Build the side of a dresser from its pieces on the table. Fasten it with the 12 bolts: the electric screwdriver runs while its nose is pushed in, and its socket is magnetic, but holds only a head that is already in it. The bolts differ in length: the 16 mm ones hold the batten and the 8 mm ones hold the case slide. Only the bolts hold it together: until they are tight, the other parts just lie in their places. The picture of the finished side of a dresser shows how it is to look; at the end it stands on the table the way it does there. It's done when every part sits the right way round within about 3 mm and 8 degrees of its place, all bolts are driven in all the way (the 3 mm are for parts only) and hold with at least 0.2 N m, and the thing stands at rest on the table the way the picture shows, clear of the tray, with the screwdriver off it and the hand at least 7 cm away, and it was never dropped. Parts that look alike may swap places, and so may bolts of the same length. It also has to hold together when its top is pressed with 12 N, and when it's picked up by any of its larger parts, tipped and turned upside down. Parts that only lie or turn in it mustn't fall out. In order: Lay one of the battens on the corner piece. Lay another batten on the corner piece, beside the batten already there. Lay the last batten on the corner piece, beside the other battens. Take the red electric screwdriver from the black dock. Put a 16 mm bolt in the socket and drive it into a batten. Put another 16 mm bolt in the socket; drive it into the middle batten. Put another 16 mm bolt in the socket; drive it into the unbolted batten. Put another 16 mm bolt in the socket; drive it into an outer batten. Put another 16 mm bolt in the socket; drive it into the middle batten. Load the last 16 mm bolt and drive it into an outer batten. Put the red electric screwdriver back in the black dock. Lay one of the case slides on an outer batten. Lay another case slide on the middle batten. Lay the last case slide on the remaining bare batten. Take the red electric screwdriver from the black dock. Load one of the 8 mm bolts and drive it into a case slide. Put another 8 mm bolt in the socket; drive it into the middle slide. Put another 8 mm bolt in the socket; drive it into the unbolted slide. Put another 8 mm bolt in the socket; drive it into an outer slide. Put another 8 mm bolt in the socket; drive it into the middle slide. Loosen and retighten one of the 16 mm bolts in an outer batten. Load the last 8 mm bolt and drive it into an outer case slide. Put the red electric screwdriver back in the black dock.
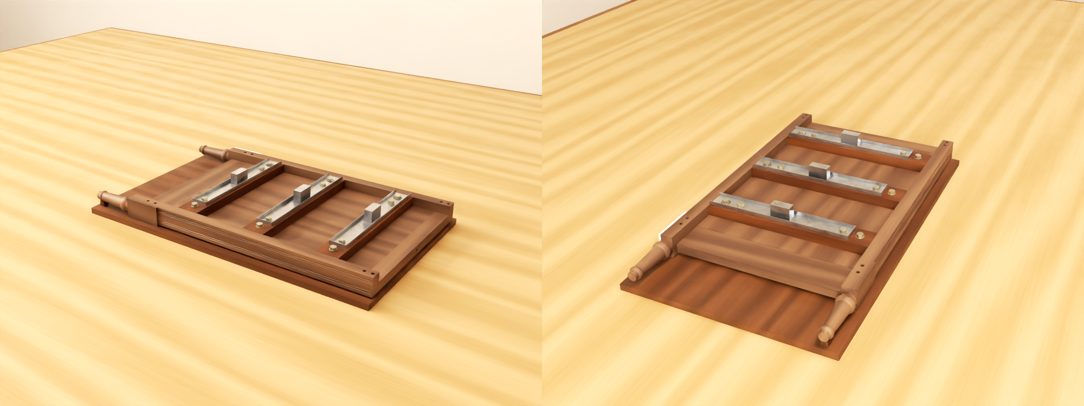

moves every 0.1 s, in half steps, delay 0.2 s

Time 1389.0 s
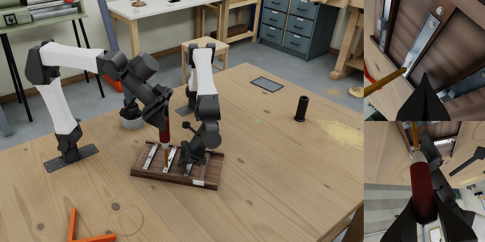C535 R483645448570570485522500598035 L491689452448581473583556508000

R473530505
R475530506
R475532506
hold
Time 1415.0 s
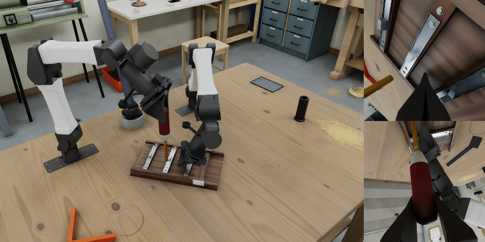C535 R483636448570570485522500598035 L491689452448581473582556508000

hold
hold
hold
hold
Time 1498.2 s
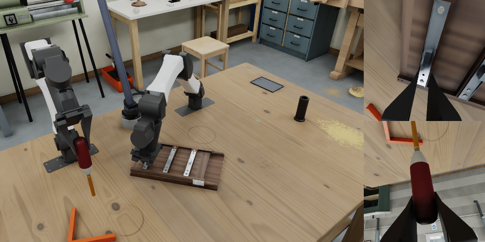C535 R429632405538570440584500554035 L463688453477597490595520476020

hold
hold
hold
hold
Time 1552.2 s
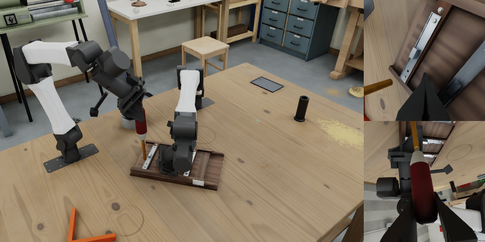C535 R464636450570570511485500599035 L471689455442581511581557509000

hold
hold
hold
hold
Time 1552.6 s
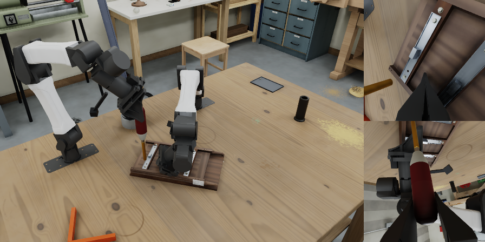C535 R464636450570570511485500599035 L471689455442581511581557509000

hold
hold
hold
hold
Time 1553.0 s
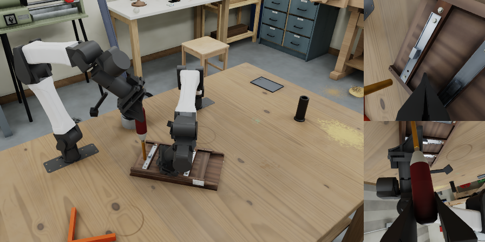C535 R464636450570570511485500599035 L471689455442581511581557509000

hold
hold
hold
hold
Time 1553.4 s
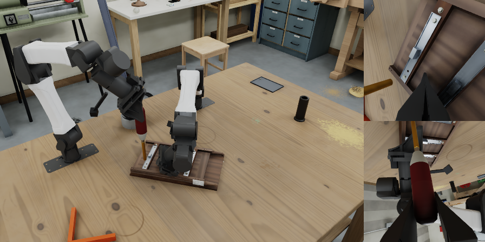C535 R464636450570570511485500599035 L471689455442581511581557509000

hold
hold
hold
hold
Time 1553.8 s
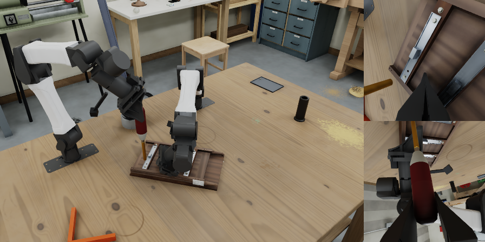C535 R464636450570570511485500599035 L471689455442581511581557509000

hold
hold
hold
hold
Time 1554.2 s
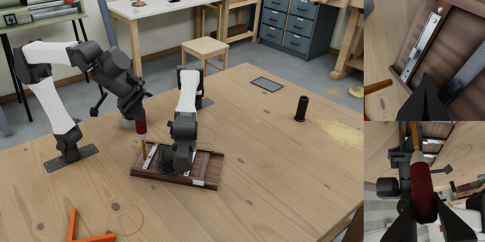C535 R464636450570570511485500599035 L471689455442581511581557509000

hold
hold
hold
hold
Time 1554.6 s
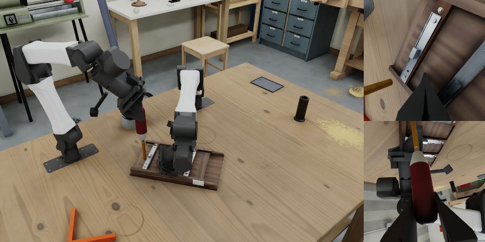C535 R464636450570570511485500599035 L471689455442581511581557509000

hold
hold
hold
L507512498
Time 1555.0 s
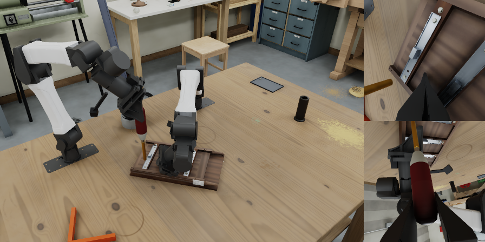C535 R464636450570570511485500599035 L471689455442581511581557509000

L506508500497502494500
L506498500
L507482501499502496500
R513486498498500493500 L520466503499498496500
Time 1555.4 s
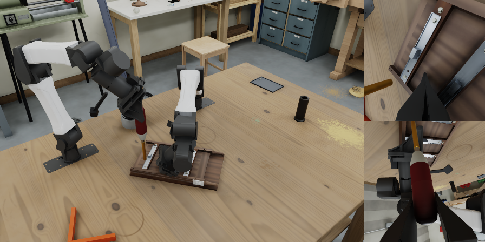C535 R464636450570570511485500599035 L471689455442581511581557509000

R516482498500502492500 L540458505499494496500
R524478498503510489500 L564462509499490496500
R535478498505520483500 L591472513499486496500
R548476499511532477500 L605480521499484496500
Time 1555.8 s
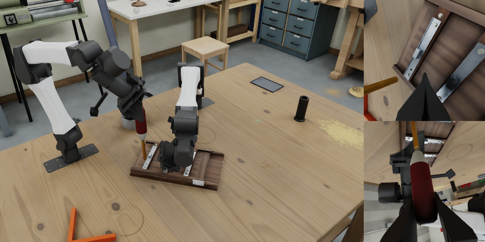C535 R465636450570570510486499599035 L473684456443582510582556509000

R558476503517542471500 L611484532500484494500
R568472510522548466500 L608488541500482494500
R577466519530550457500 L607492548500482494500
R578458523536548451500 L600496555500482494500
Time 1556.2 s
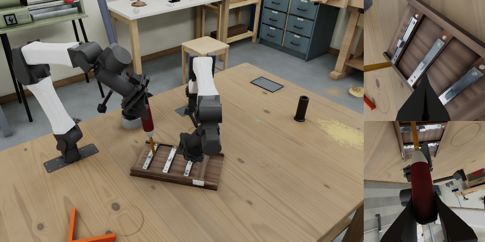C535 R470634451577564501505492600035 L492680460445583504582554517000

R574450524540546447500 L596498565500482494500
R563444525542540446500 L587498574500482494500
R553438523542534446500 L580498581501482493500
R541440521536526451500 L573498588503482494500
